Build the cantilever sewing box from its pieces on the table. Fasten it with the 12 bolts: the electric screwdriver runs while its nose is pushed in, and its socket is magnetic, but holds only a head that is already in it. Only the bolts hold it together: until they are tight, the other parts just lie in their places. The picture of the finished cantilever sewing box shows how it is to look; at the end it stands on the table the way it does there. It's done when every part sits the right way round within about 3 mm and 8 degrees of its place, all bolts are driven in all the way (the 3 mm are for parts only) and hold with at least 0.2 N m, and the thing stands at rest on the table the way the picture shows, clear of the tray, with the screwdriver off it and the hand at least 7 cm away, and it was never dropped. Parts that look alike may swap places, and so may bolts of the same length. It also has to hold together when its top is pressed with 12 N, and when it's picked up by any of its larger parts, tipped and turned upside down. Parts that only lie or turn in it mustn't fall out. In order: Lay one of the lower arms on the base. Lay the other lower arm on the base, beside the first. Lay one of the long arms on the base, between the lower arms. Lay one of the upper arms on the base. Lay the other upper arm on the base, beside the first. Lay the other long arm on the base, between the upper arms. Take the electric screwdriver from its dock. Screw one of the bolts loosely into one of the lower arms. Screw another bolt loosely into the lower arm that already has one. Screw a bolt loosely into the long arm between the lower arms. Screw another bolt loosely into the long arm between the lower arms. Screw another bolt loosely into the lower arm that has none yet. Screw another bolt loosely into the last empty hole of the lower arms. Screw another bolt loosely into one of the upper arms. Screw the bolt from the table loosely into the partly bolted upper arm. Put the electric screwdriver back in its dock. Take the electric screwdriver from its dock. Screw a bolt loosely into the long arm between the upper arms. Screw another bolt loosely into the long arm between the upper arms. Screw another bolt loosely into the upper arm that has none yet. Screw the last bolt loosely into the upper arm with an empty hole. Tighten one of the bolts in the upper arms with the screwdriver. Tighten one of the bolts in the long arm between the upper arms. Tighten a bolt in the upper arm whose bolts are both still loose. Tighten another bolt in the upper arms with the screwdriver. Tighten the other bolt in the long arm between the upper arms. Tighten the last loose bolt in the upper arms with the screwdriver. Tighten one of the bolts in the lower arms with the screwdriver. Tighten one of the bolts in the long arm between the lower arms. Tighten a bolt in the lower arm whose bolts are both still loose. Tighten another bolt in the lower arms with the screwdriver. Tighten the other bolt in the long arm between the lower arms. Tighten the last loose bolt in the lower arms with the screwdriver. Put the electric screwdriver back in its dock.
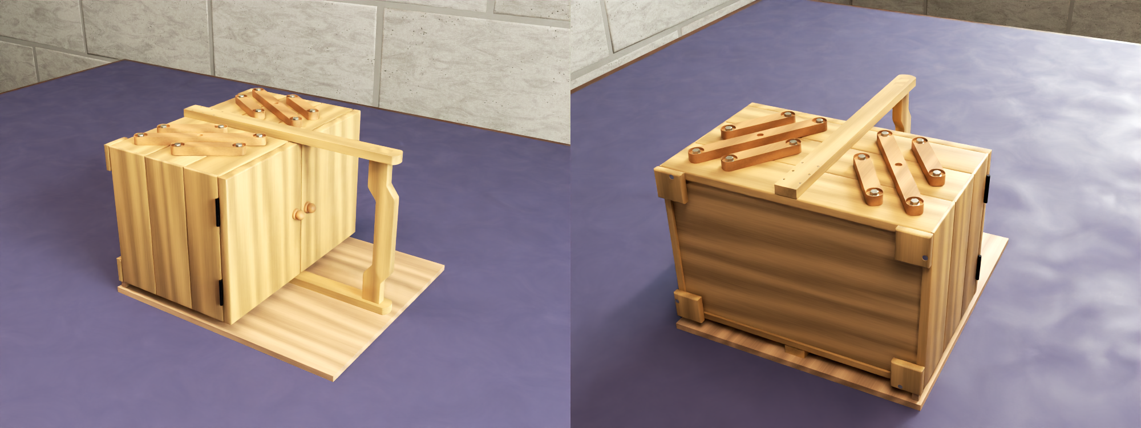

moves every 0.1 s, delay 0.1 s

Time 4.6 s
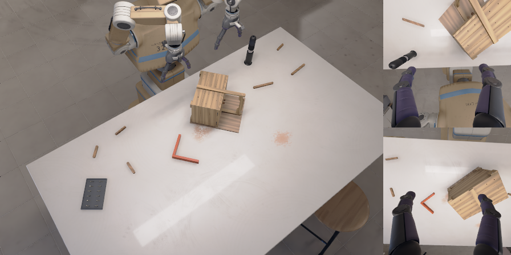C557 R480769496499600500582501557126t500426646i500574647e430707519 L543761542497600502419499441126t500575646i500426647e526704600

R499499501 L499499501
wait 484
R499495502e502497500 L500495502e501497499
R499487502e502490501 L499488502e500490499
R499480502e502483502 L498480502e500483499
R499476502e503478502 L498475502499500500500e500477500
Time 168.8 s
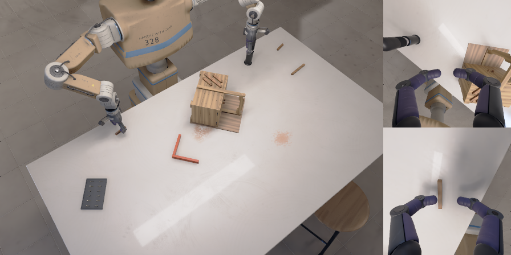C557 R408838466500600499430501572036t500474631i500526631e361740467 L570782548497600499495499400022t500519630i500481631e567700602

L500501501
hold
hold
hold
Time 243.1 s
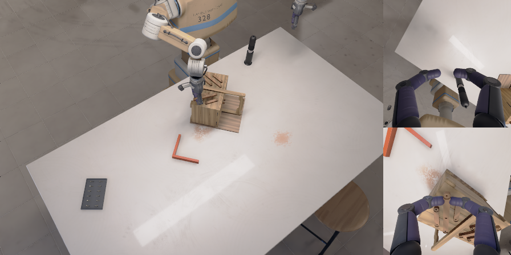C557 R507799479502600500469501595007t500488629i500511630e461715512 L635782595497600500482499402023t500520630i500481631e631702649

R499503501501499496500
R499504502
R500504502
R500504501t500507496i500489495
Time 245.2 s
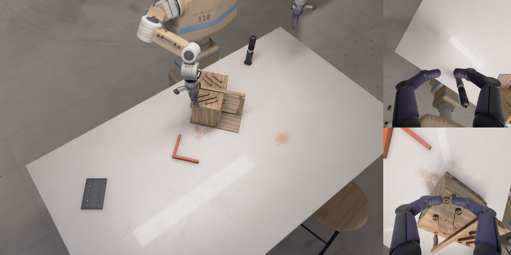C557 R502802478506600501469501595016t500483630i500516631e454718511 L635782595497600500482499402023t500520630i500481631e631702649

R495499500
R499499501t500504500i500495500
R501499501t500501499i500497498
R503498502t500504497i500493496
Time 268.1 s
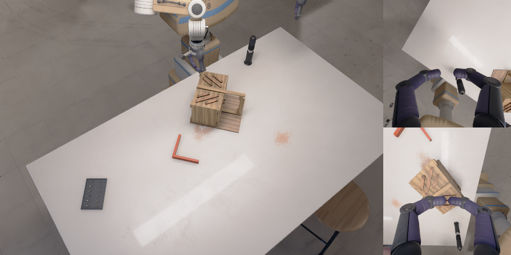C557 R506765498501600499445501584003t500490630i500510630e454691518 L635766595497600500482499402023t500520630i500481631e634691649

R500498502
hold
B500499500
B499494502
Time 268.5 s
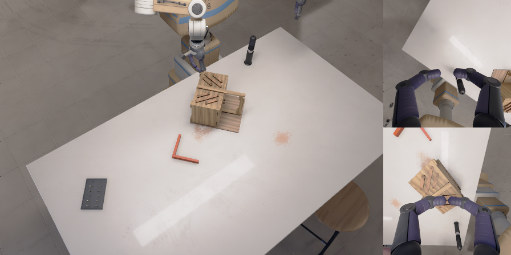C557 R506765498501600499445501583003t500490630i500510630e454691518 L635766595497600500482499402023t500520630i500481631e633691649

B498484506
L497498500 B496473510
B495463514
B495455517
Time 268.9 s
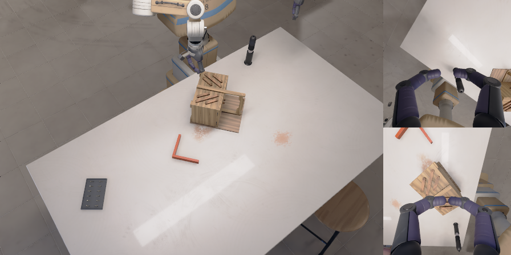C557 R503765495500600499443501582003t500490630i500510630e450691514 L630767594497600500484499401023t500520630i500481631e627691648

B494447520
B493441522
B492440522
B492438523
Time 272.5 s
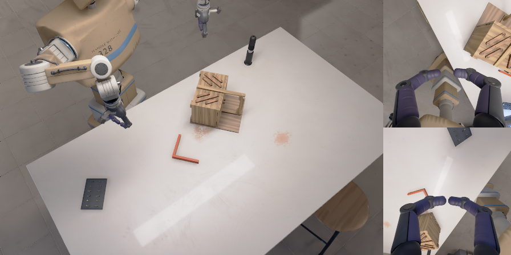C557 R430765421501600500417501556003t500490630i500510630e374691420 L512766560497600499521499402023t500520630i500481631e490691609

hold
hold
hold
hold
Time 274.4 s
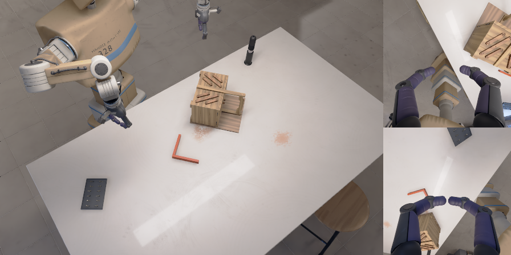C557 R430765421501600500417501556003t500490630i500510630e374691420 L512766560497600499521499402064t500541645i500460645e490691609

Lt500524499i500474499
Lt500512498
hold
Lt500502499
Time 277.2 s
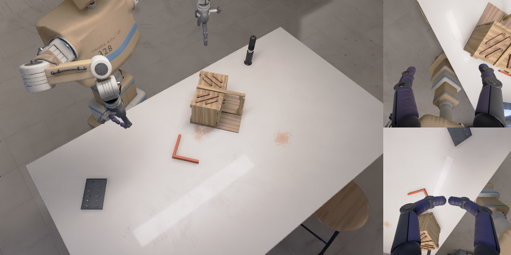C557 R430765421501600500417501556003t500490630i500510630e374691420 L512766560497600499521499402126t500574646i500427647e490691609

R494505500500504500500e497501498 L507504502499489497500t500488500e499498499
R488511500500508500500e491501497 L516509503498479495500t500490499i500510499e497496501
R483517499501512499500e485502495 L524513505496469493500t500493499i500510499
R477524498501516499500 L530517506494462491500t500495500i500511500
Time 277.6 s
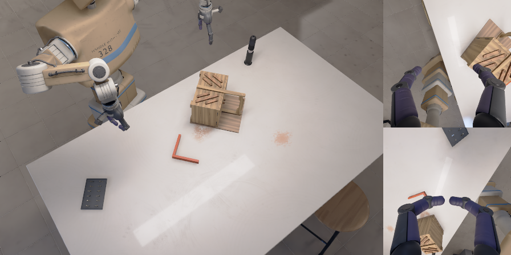C557 R425770421501600500425501566007t500487630i500511630e369692419 L519770561505600496550494413102t500560646i500441647e490691610

R472530497501519500500 L533519507492457491500t500495500i500512500
R469534497501521500500 L534520508489455491500t500494500i500512500
R469533497501522500500 L533519509487456491500t500493500i500512500
R471532495501522500500 L532517513486456492500t500492500i500510500
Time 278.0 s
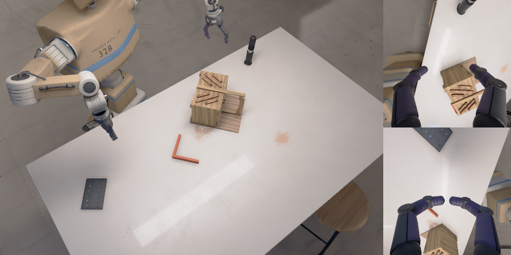C557 R414783419502600501445500583008t500487630i500512630e361699414 L534778563519598491587479455084t500554646i500453647e493698614

R472534492501522500500 L532517516484456492500t500492500i500505500
R477534487501523500500 L531516519483457492500t500492500i500504500
R480535483502523501500 L530515523482457493500t500492500
R484534478501523501500 L528513526481457493500t500503500i500503500
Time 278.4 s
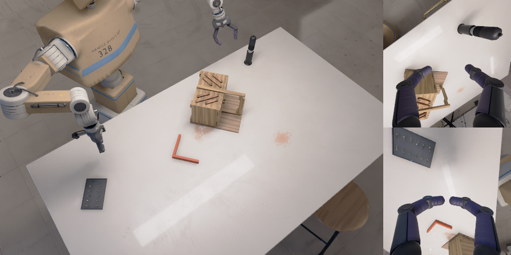C557 R403798414502600503477498597008t500487630i500512630e351711409 L549785570537592487591467524067t500544646i500461647e495707621

R487533475500522500500 L526511528480459493500t500497500i500511499e496517521
R490532473500521500500e494523497 L526511530477460494500t500491499i500518497
R491531470501521500500 L527511530475461495500t500483498i500523495
R493530470501521500500e502521497 L529514525478468496500t500498500i500492501e497518512
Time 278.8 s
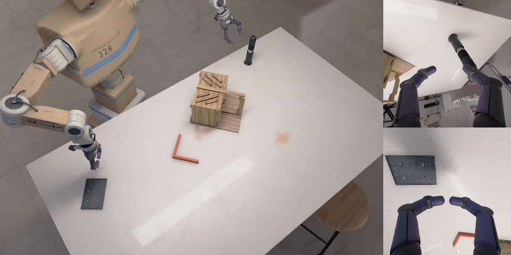C557 R396814403502600504510495599008t500487630i500512630e346721408 L563791582552584486555479581047t500537646i500473645e494716631

R494530470500521500500 L531516518482475496500
R494532473500519500500 L528517510489484497500
R495533476500517500500 L524516504494492498500
R497529484500512500500 L520514499497497498500
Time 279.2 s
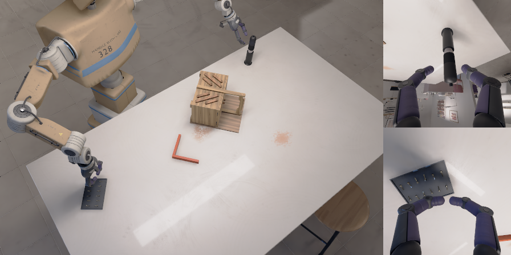C557 R393828390503600506540494592008t500487630i500512630e349729407 L576798589560579486525498597058t500538646i500464647e494723633

R498525492500506500500 L518513497
R499518498499502499500e506514500 L515511497
R500512500 L511508497
R499506501 L505504498
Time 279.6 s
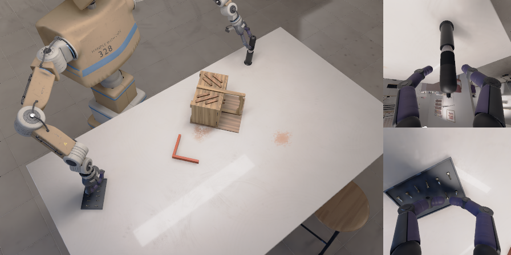C557 R392839387503600505548494588008t500487630i500512630e353735406 L584804587561578486523500597059t500538646i500462647e497726626

hold
hold
hold
hold
hold
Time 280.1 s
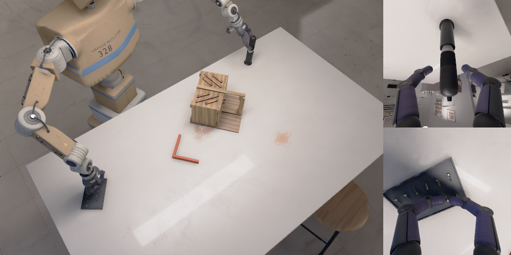C557 R392840387503600505548494588008t500487630i500512630e353736406 L585805587561578486523499597059t500538646i500462647e498727624

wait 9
L500497501
L501497503
hold
hold
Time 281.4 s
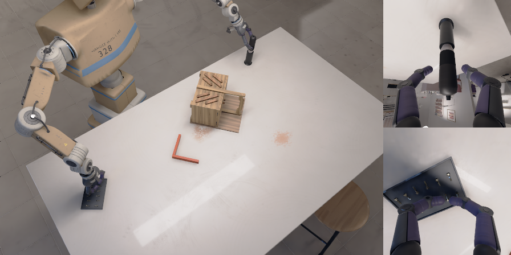C557 R392840387503600505548494588008t500487630i500512630e353736406 L586804588561578486524499597059t500538646i500462647e498727624

L499498501
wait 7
Lt500495500i500505500
hold
Lt500495500i500505500
Lt500495500i500505500
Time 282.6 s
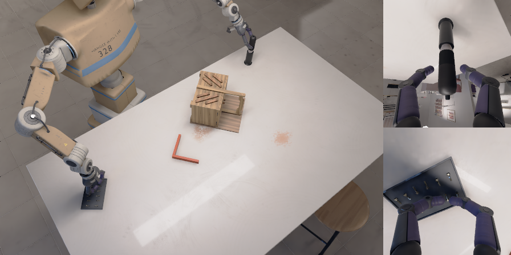C557 R392840387503600505548494588008t500487630i500512630e353736406 L586804588561578486524499597052t500534646i500466647e498727624

Lt500495500i500505500
Lt500495500i500505500
Lt500495500i500505500
Lt500495500i500505500
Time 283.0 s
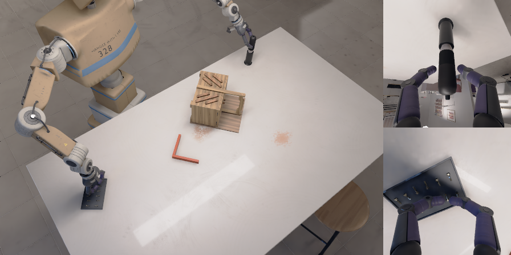C557 R392840387503600505548494588008t500487630i500512630e353736406 L586804588561578486524499597040t500528646i500472647e498727624

Lt500495500i500505500
Lt500495500i500505500
Lt500500501i500506500
Lt500493498i500511497
Lt500482493i500526489
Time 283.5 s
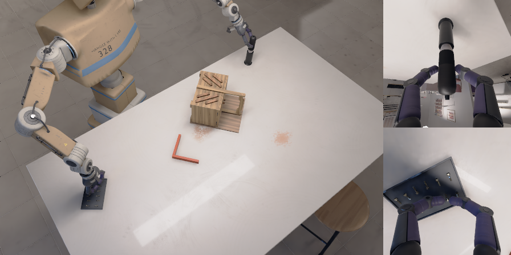C557 R392840387503600505548494588008t500487630i500512630e353736406 L586804588561578486524499597032t500525647i500476647e498727624

Lt500471487i500538480
Lt500471486i500539478
Lt500471486i500540478
hold
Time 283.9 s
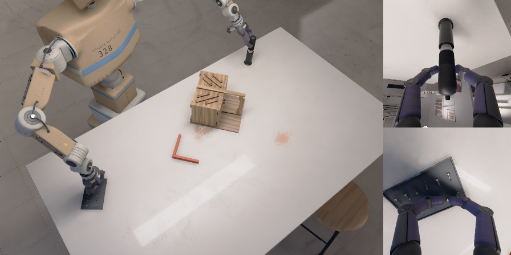C557 R392840387503600505548494588008t500487630i500512630e353736406 L586804588561578486524499597028t500522645i500477646e498727624

Lt500472487
hold
hold
hold
hold
hold
hold
hold
hold
hold
hold
hold
hold
hold
hold
hold
Li500541478
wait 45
R499500500
R500501499501500501500
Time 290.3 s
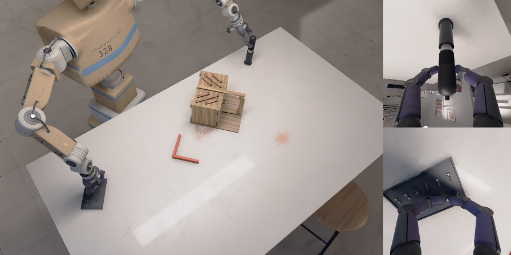C557 R392840387503600505548494588008t500487630i500512630e353736406 L586804588561578486524500597028t500522645i500477646e498727624

R500502500
R499503500500501500500
R499503500
R499503500
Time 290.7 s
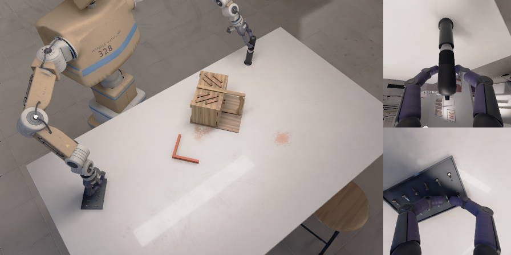C557 R392842386503600506548494587008t500487630i500512630e355737406 L586804588561578486524500597028t500522645i500477646e498727624

R500502501
R499502501
R499503501
R499498501t500500501
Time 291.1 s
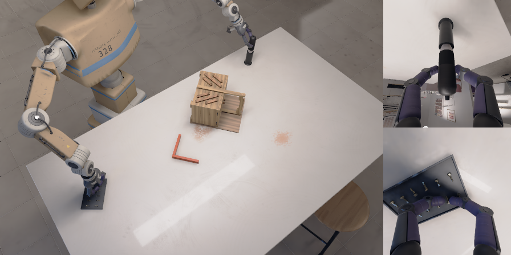C557 R393843386503600505549494587007t500488628i500511630e355738406 L586804588561578486524500597028t500522645i500477646e498727624

hold
hold
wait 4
R499500500
R499502500
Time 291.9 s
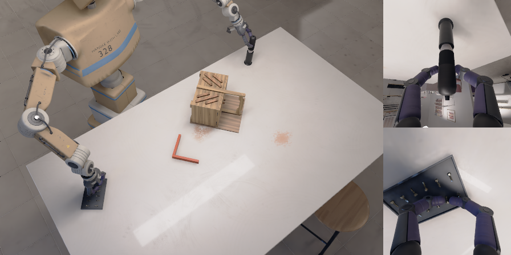C557 R393843386503600506548494587007t500488630i500511630e355737406 L586804588561578486524500597028t500522645i500477646e498727624

R499504501
R499503501t500499502
Rt500503503i500496501
Rt500503502
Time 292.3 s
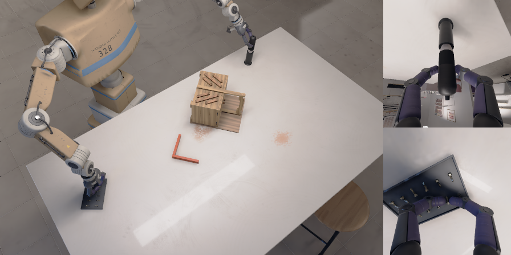C557 R392843386503600505549494587006t500489628i500511630e355738406 L586804588561578485524500597028t500522645i500477646e498727624

Ri500496501
Rt500502502i500496501
Rt500500502i500496501
Rt500499501i500497499
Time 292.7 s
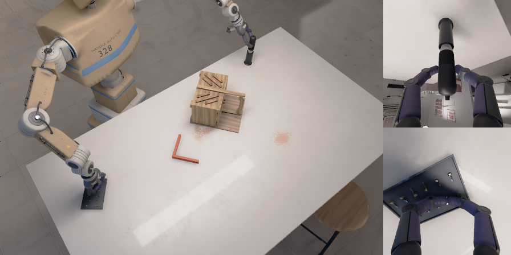C557 R393843386503600505549494587000t500493628i500508630e355738406 L586805588561578485524500597028t500522645i500477646e498727624

R498502501t500500499i500496497
R498498500t500502499i500495497
R498492500i500496498
R499488500i500496498
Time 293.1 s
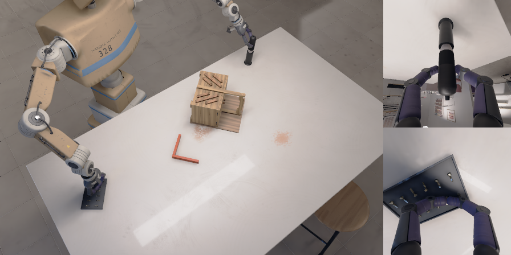C557 R392843386503600506548494587000t500492629i500506629e354737406 L586805588561578486524500597028t500522645i500477646e498727624

R499488501t500503499i500495498
R499492501t500504498i500494497
Ri500493496
Rt500505497i500492495
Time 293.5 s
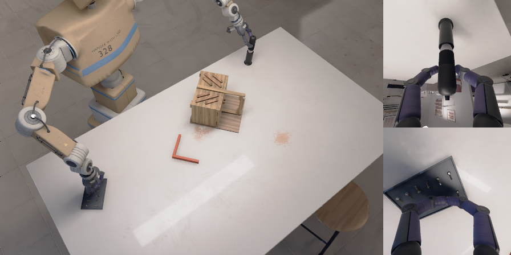C557 R392839386503600506548494587000t500493629i500506630e353736406 L586804588561578486524500597028t500522645i500477646e498727624

Rt500506497i500491495
hold
Rt500504497i500493496
Rt500502499i500496498
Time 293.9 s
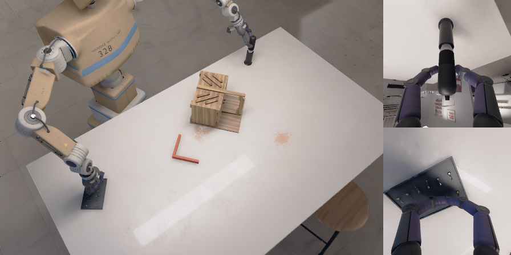C557 R392839386503600506549494587000t500493629i500506630e353736406 L586804588561578486524500597028t500522645i500477646e498727624

hold
Rt500502498
Rt500503498
hold
Ri500496498
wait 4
R500497501 L499496501
R500494501 L498490501
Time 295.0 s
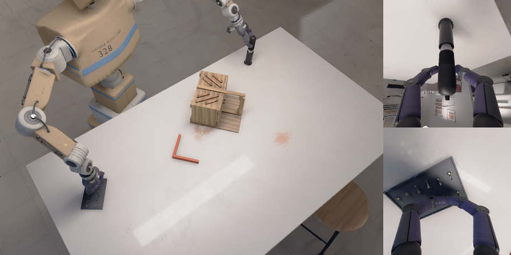C557 R392839386503600506549494587000t500493629i500506630e353736406 L586804588561578486524500597028t500522645i500477646e498727624

R500489501 L498480501
R500483502500499499500 L498469500
R503480508502498497500 L498461499
R509481516504496493500 L498458500
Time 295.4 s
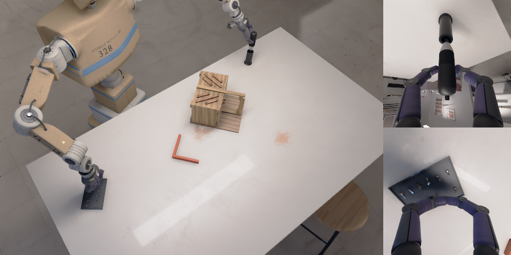C557 R393832388505600507547492588000t500493629i500505630e350733406 L585793588561578486523500597028t500522645i500477646e497722626

R514484523505494489500 L498460499
R516485528506492487500 L497457497500501500500
R517486530506492486500 L491457493501502501500
R518487530506492486500t500503498 L482460486501505502500e496478496
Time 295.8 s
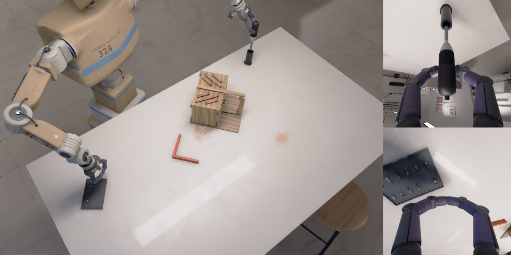C557 R400827398519597514537480591000t500494629i500505630e344732407 L585778587561578485524500597028t500522645i500477646e496717627

R518488529506492486500 L472468478501508502500
R519488529505493485500 L463476473502510502500
R519488529505493484500 L458481470502512503500
R518488529505493485500 L460483469501512503500
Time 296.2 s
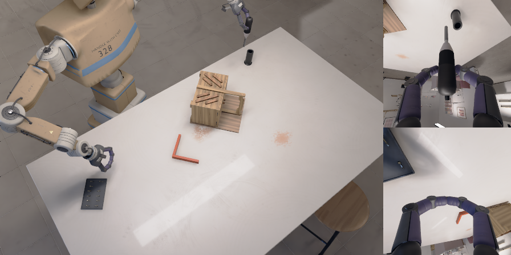C557 R411822412539589525518466592000t500494629i500505630e336733409 L569765575555580479539498592028t500522645i500477646e493708629

R518487531504494484500 L460483467501513503500e497487495
R519488531503494484500i500497499 L458483466501513503500
R518489530503494484500 L458483467501512503500
R519488531503494483500 L458484468500513502500
